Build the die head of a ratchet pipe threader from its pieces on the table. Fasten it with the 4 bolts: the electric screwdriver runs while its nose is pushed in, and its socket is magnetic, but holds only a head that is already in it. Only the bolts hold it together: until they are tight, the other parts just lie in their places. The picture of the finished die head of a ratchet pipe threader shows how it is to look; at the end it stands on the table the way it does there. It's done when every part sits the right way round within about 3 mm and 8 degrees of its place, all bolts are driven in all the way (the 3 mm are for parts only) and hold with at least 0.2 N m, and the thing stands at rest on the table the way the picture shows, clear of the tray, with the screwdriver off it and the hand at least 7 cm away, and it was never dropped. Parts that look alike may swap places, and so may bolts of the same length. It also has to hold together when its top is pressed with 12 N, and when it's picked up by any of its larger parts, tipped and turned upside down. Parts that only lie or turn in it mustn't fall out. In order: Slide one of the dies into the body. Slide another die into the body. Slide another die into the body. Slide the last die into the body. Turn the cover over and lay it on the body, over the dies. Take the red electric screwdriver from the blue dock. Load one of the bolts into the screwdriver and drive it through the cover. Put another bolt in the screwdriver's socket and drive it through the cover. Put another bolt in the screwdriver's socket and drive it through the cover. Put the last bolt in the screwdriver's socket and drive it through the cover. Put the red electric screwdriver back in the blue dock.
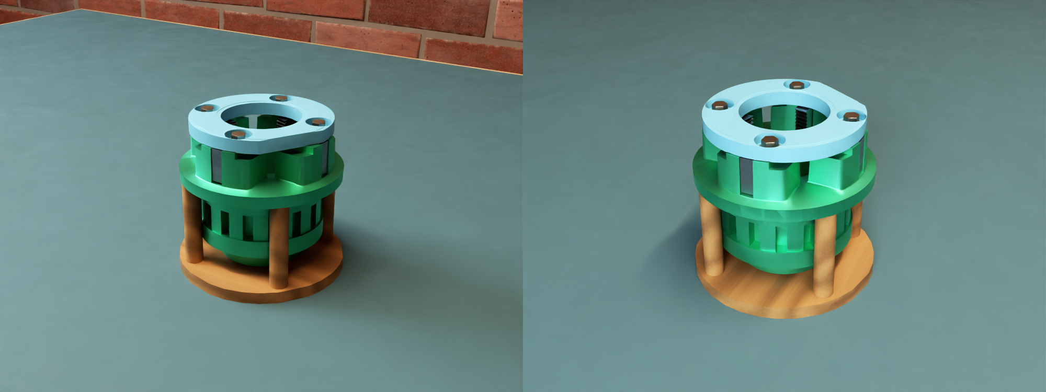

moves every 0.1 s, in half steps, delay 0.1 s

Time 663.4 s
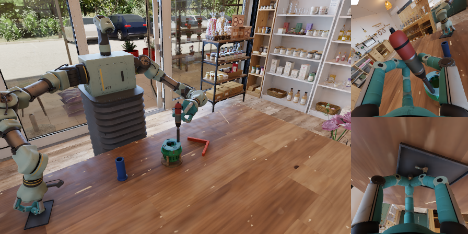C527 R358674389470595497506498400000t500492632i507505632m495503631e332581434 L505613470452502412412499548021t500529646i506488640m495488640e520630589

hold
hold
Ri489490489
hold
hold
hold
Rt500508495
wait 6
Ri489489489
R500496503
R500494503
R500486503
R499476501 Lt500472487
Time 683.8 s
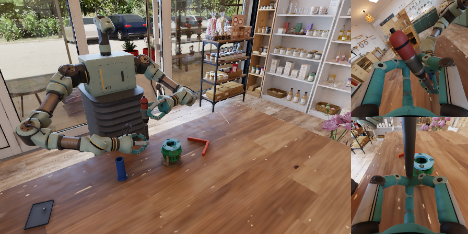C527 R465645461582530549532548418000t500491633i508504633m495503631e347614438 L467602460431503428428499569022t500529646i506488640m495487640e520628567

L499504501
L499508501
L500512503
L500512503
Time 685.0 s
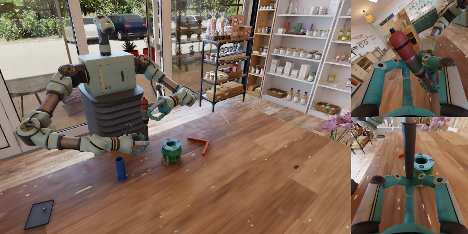C527 R465644461582530549532548418000t500492633i508505633m495504632e347614438 L467603460431503428428499569022t500529646i506488640m495487640e520628567

Rt500507495i488492489m509495492 L499490501
Rt500508495i487491488m509494492
Rm510494491
Rt500509494i486491487
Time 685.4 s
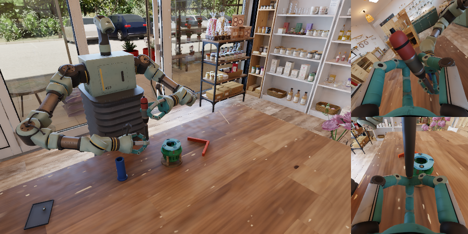C527 R465645461582530549532548418000t500492633i508504633m495503632e347613438 L467602460431503428428499569022t500529646i506488640m495487640e520628567

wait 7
L499494504
L497490503
L499484501
L499478501
Rt500508495 L500474500
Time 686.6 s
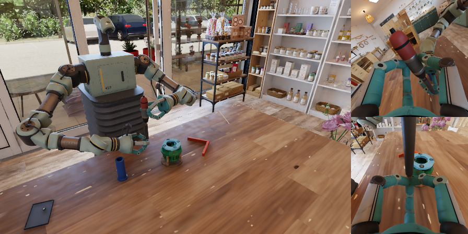C527 R465645461582530549532548418000t500492633i508504633m495503632e347614438 L467601460431503428428499569022t500529646i506488640m495487640e520627566

L503472500
L501476499
L500480500
hold
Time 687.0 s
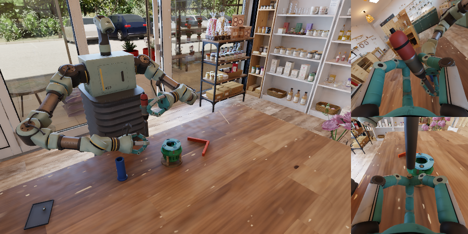C527 R465645461582530549532548418000t500492633i508504633m495503632e347614438 L468597460431503428428499569022t500529646i506488640m495487640e521625565

L499492501
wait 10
Ri486492487
hold
hold
hold
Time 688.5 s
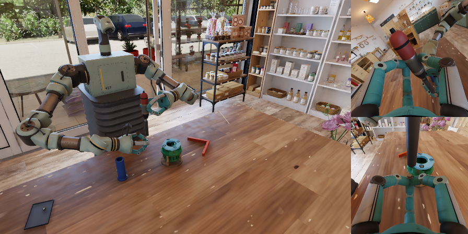C527 R465645461582530549532548418000t500492633i508505633m495503632e347614438 L468596460431503428428499569022t500529646i506488640m495487640e522624565

hold
hold
hold
hold
hold
hold
hold
hold
hold
Ri485492486
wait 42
Rt500507496
hold
hold
hold
hold
hold
hold
hold
hold
hold
hold
hold
hold
Ri485492485
hold
hold
hold
L497502503
L496506504
L494514506
L494514506
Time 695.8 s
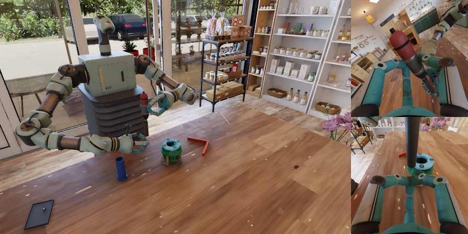C527 R465645461582530549532548418000t500492633i507505633m495503632e347614438 L468597460431503428428499569022t500529646i506488640m495487640e521625565

L496516504
L497512503
Ri484492485 L497510503
L499508504
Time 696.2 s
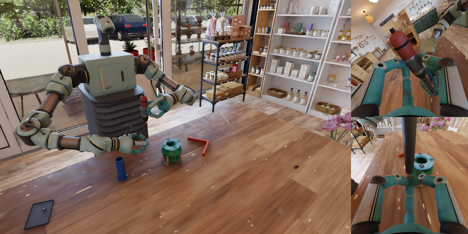C527 R465645461582530549532548418000t500492633i507505633m495503632e347614438 L467600460431503428428499569022t500529646i506488640m495487640e520627566

L500508503
L499506501
L499506501
L499506501
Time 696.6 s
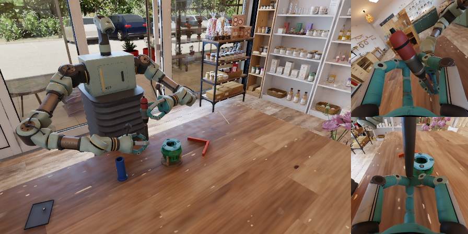C527 R465645461582530549532548418000t500492633i507505633m495503632e347614438 L467603460431503428428499569022t500529646i506488640m495487640e520628567

L499508501
Ri485491485 L500508503
L499506504
L497508503
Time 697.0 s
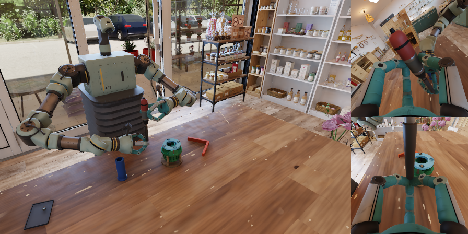C527 R465645461582530549532548418000t500492633i507505633m495504632e347614438 L467604460431502428428499569022t500529646i506487640m495487640e519629567

hold
hold
L497500503
L497494503
